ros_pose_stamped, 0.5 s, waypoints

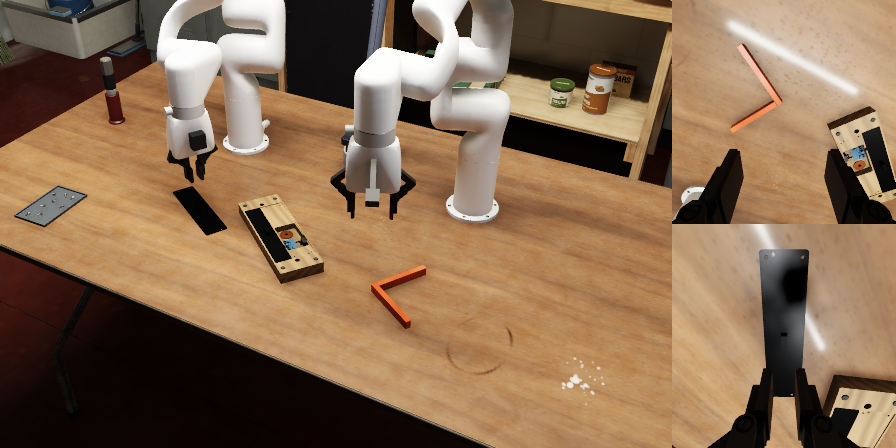R 379 -249 113, 1 -1 -100, -87 50 -1, 18. L 471 258 230, 0 0 -100, 43 -90 0, 66. Camera 1548 773 1049, -71 -39 -58, -48 88 0
right_pose: {position: {x: 0.3790, y: -0.2489, z: 0.1133}, orientation: {x: -0.499, y: 0.866, z: -0.006, w: 0.002}}
right_gripper: {position: 0.0181}
left_pose: {position: {x: 0.4706, y: 0.2580, z: 0.2302}, orientation: {x: 0.976, y: 0.220, z: 0.000, w: 0.000}}
left_gripper: {position: 0.0664}

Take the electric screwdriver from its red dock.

right_pose: {position: {x: 0.3697, y: -0.2616, z: 0.1775}, orientation: {x: -0.479, y: 0.878, z: -0.004, w: 0.002}}
right_gripper: {position: 0.0572}
left_pose: {position: {x: 0.4705, y: 0.2580, z: 0.2302}, orientation: {x: 0.976, y: 0.220, z: 0.000, w: 0.000}}
